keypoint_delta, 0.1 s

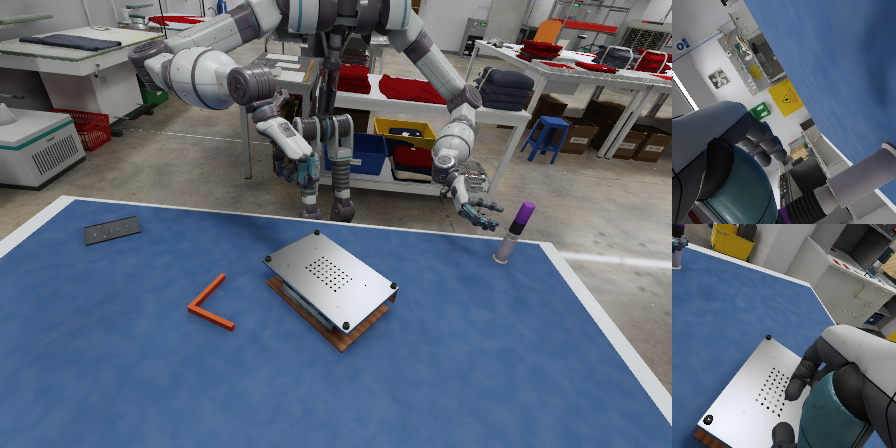R -64 427 725, 2 100 1, 77 -1 -63, 15, tips 24 33 134, 26 82 136, 9 55 93. L 567 555 853, 84 9 -53, 54 -4 84, 95, tips 22 -1 155, 30 -115 156, 6 -119 154. Base. Camera 1461, 6 60 80, 100 -10 0

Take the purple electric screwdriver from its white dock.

R501500500490500500497500494t500500500i500500500m500500500 L503510502497500495502500503t500500500i500499500m500499500 B500500500
